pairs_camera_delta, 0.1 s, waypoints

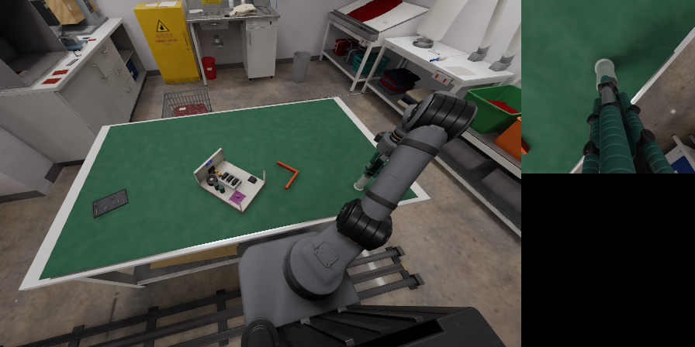R 514 -9 806, -1 60 80, 100 3 -2, 30. Base. Camera 772, 0 -60 -80

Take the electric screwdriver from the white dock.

position x=+1 y=+0 z=+0 rotation rx=+0.1 ry=+0.1 rz=+0.4 grip=-30 | base forward=+0 left=+0 turn_left=+0.0
